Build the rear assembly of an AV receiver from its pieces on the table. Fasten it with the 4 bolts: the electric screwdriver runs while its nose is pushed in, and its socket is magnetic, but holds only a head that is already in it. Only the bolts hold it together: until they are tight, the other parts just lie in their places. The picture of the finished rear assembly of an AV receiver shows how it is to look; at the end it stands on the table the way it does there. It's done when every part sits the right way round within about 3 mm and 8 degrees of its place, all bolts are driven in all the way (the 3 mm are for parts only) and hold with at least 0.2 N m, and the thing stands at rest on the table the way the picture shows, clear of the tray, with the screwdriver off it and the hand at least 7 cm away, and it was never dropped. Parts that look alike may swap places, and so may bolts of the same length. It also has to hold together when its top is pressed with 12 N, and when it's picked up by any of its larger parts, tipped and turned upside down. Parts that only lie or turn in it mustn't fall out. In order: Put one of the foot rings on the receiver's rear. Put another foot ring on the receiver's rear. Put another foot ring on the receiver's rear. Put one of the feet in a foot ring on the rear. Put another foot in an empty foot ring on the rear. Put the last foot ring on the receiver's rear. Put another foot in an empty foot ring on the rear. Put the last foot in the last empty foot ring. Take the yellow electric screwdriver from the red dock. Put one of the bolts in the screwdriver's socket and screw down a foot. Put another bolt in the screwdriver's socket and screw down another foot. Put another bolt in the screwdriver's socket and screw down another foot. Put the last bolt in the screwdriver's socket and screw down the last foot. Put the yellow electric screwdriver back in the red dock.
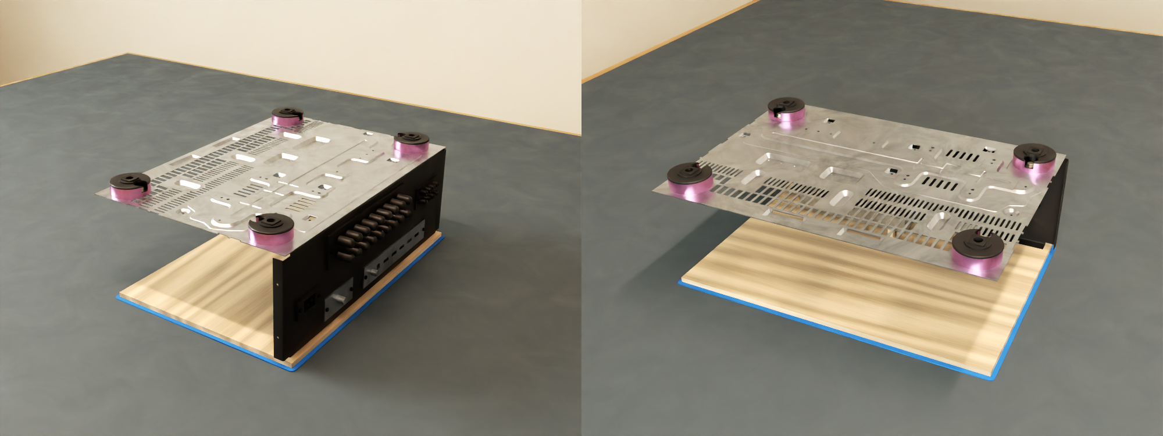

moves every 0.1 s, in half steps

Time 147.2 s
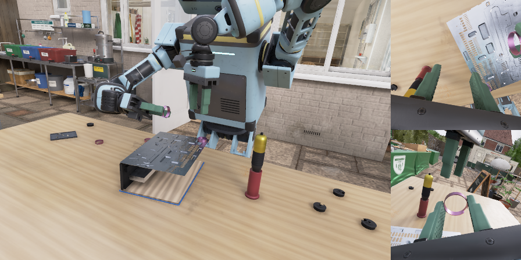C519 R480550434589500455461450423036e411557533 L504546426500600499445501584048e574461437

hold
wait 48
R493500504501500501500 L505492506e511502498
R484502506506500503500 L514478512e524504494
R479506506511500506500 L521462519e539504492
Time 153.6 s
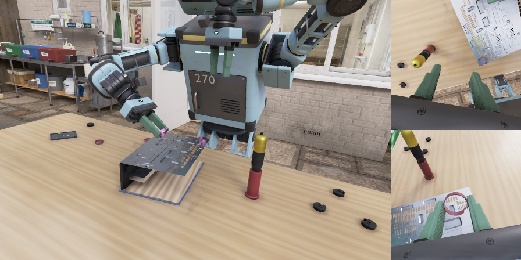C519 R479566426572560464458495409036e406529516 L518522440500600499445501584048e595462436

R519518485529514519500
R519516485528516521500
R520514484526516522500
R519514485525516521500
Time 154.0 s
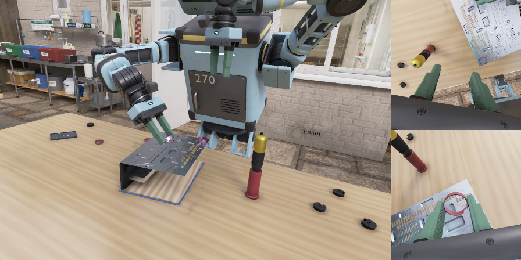C519 R483570423558576471448507415036e412520505 L518522440500600499445501584048e595462436

R519516485525518521500e546456452
R519516485523520522500 Le502504496
R519514485522520523500
R517520486523520525500
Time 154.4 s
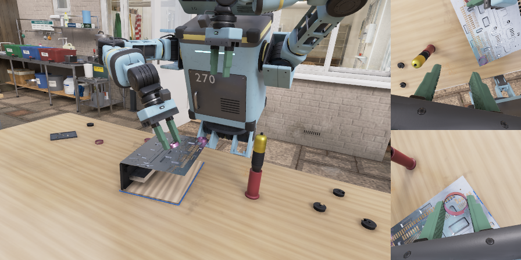C519 R487573420543587478437512423036e422512495 L518522440500600499445501584048e595462435

R518514484522520523500
R517516486519520523500
R517520489517520525500
R515522489517520525500
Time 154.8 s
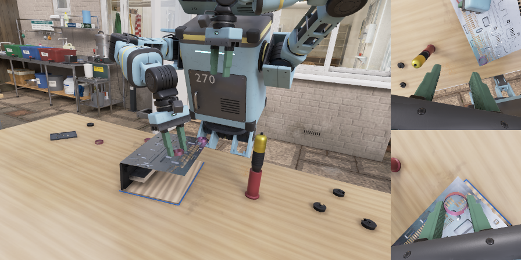C519 R491577417522597489422510438036e436508486 L518522440500600499445501584048e595462435

R512524492516520523500
R509522495512518522500
R504518496509516519500
R501516499508512514500
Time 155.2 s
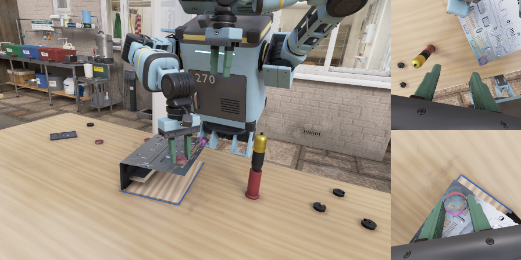C519 R493581415507600496414504448036e450509480 L518522440500600499445501584048e595462435

R499514501505508509500
R499510501503504506500
hold
hold
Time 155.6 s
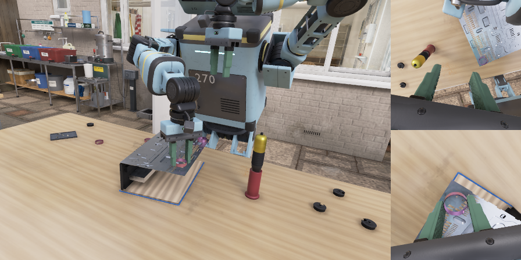C519 R492584415500600500412500453036e453510479 L518522440500600499445501584048e595462435

hold
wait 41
R499506499
R497516500
R497524500
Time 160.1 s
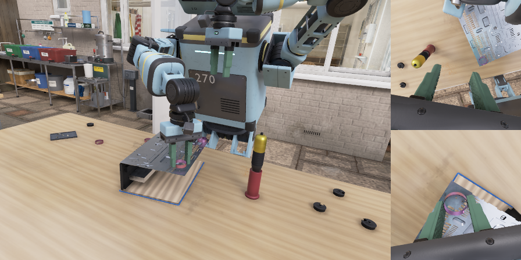C519 R492585415500600500412500453036e453511479 L518522440500600499445501584048e595462435

R497520500
R497514500
R499510499
R500508500500500500514
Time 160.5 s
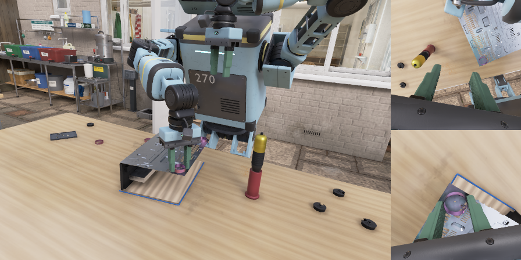C519 R492589415500600500412500453036e454513479 L518522440500600499445501584048e595462435

R501504501500500500510
hold
hold
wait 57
R500498500
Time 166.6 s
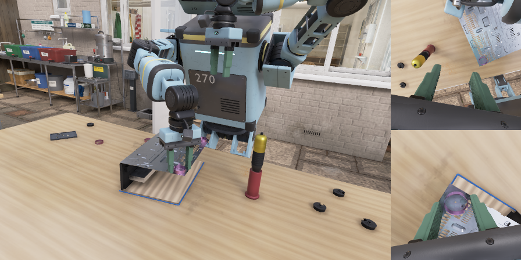C519 R492589415500600500412500453046e454513479 L518522440500600499445501584048e595462435

R500484500
R497468503500500500512
R481460518
R465460535
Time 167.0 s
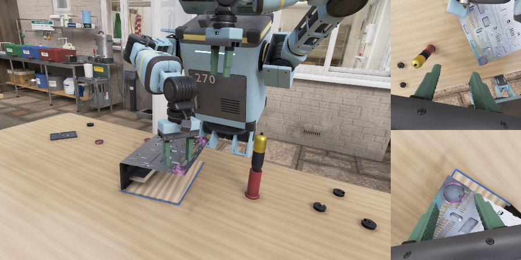C519 R489583418500600499412500453058e450509480 L518522440500600499445501584048e595462435

R447470552
R432482565
R425494575e406470549
R424502576
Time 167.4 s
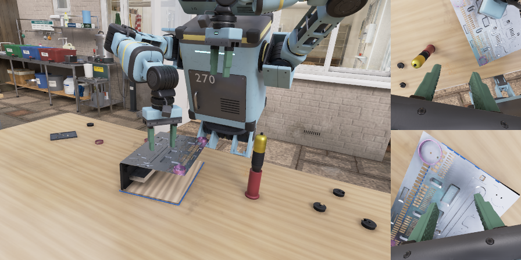C519 R475579433500600499412500453058e431501489 L518522440500600499445501584048e595462435

R424508576
R424510576
R424514576
R425516575e434494570
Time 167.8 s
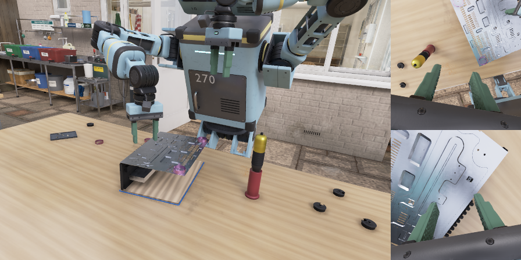C519 R459582449500600499412500453058e414499503 L518522440500600499445501584048e595462435

R425516575
R424516574
R424520574
R425522575e453504582
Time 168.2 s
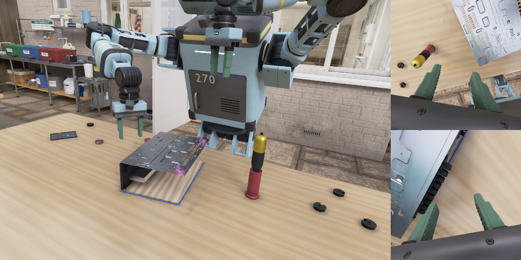C519 R442586466500600499412500453058e401500521 L518522440500600499445501584048e595462435

R428524575
R429526574
R428526572
R428532572e474530595
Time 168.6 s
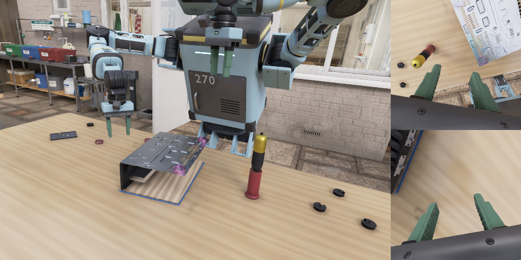C519 R429590480500600499412500453058e393503541 L518522440500600499445501584048e595463435

R429536571
R431538570
R429534571e496532596
R429532574
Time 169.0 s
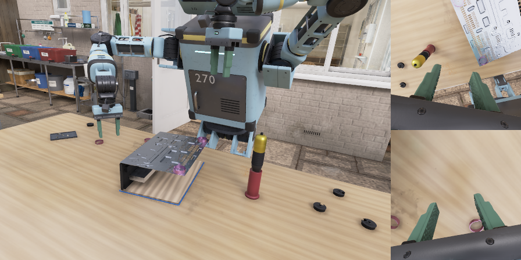C519 R411599498500600499412500453058e390510562 L518521440500600499445501584048e595462435

R429530574
R434530570
R441518557
R450516549
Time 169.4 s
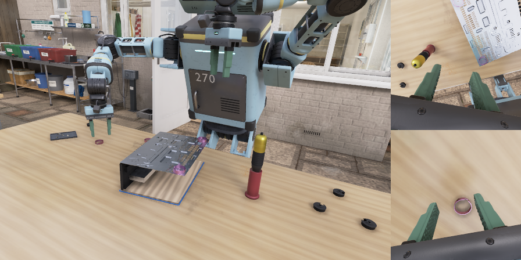C519 R398604512500600499412500453058e392512579 L518522440500600499445501584048e595462435

R463512537
R472508526
R485504514
hold
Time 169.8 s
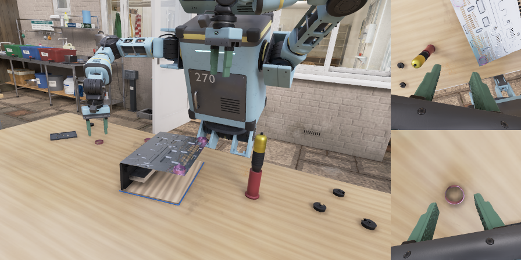C519 R393606517500600500412500453058e394513584 L518522440500600499445501584048e595462435

hold
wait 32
R500504500
R501516501
R501528504
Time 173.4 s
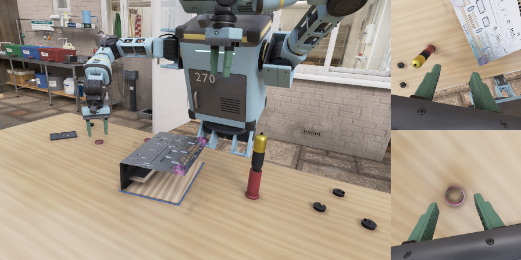C519 R393607517500600500412500453058e394513584 L518522440500600499445501584048e595462435

R501532504
R501530501
R501524499
R500518500
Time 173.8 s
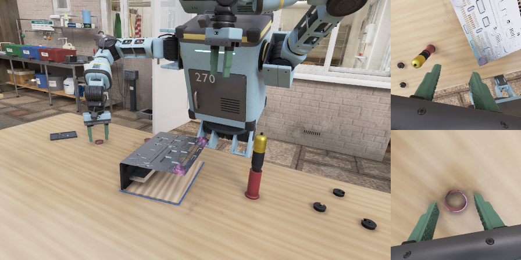C519 R394614517500600500412500453058e393514581 L518522440500600499445501584048e595462435

R500512500
R500508500
hold
R500502500
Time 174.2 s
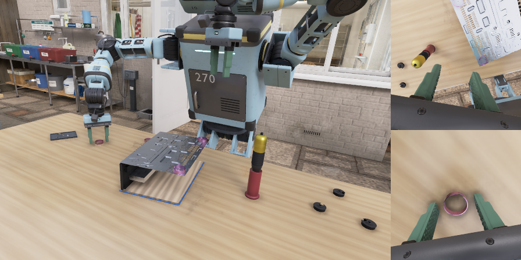C519 R394616517500600500412500453058e393515580 L518522440500600499445501584048e595462435

R500500500500500500460
R500500500500500500460
R500500500500500500460
R500500500500500500464
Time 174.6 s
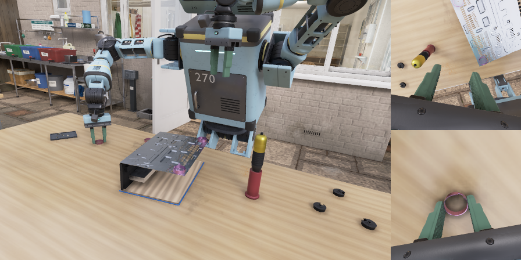C519 R394616517500600500412500453036e393515580 L518522440500600499445501584048e595462435

hold
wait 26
R500494500
R501480499500496500500
R507464490500490500500
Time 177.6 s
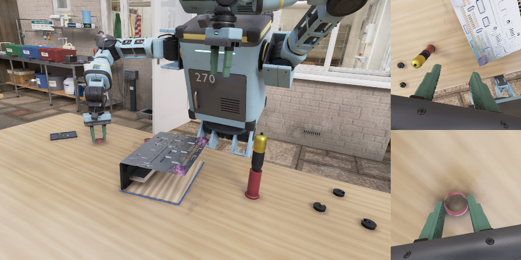C519 R394613517500600500413500451036e393514581 L518522440500600499445501584048e595462435

R518454475500484500500
R527452459501478501500
R538452441501470501500
R548452428501466499500
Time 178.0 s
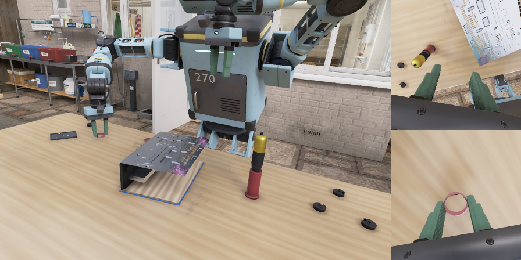C519 R401602507499600500424499436036e392513577 L518522440500600499445501584048e595462435

R554456423501466499500
R557460420500466500500
R555464419500466500500e496484414
R555466419499466499500
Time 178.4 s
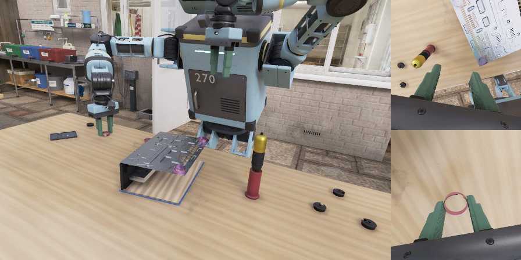C519 R411595491500600500440500420036e390510559 L518522440500600499445501584048e595462435

R555466416499466499500
R557466414500464500500
R557470420500464500500e520482407
R557470420499466499500
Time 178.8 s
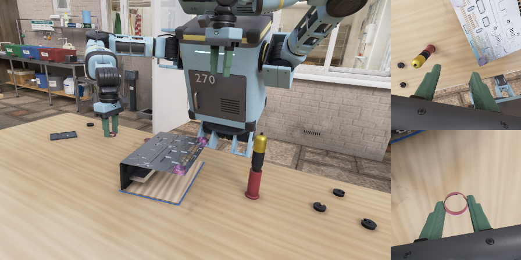C519 R425587471500600500466500406036e393507539 L518522440500600499445501584048e595462435

R555470419499466499500
R555472419500466500500
R557474417500466500500
R558474416499466501500
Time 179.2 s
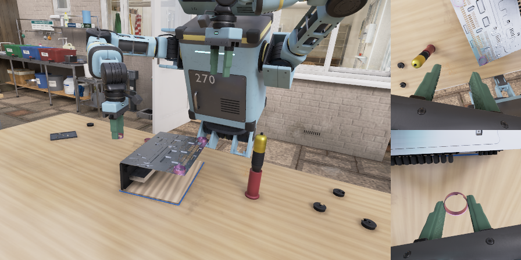C519 R437581453500600500492500400036e400505521 L518522440500600499445501584048e595462435

R558476416499464501500e555490419
R555482416500466500500
R555490419499468499500
R551504428499470499500
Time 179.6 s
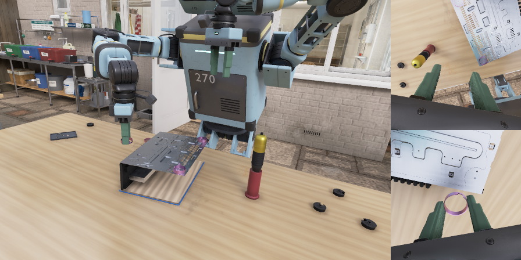C519 R449578435501600500517500402036e413505503 L518522440500600499445501584048e595462435

R540514441497474500500
R527524459499480501500
R512528478499486501500
R505526493500492500500
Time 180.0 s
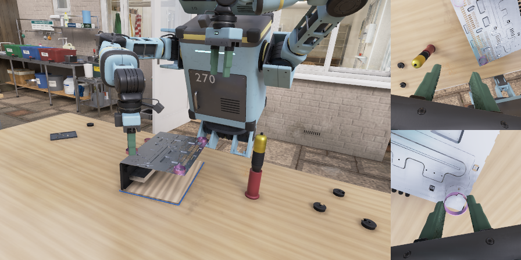C519 R454583427500600500531500405036e422509495 L518522440500600499445501584048e595462435

hold
hold
R500500500
hold
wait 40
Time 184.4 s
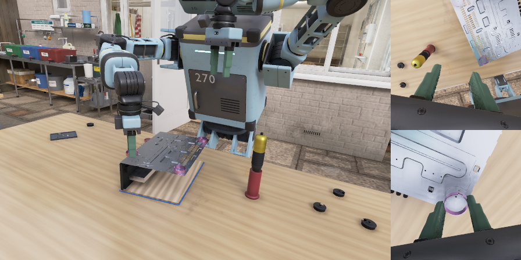C519 R454584427500600500531500405036e422510495 L518522440500600499445501584048e595462435

R500510500500498500500
R499522499
R500526500
R500518500
